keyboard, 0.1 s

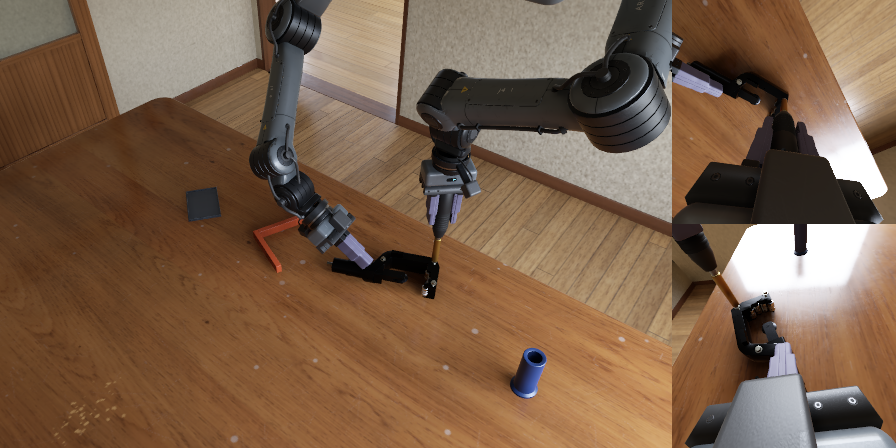R 56 850 843, 71 56 -42, -50 -2 -86, 0. L 206 735 854, 0 100 0, 100 0 9, 32. Base. Camera 1664, 0 66 75, 100 0 0

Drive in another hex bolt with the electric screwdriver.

L> x32
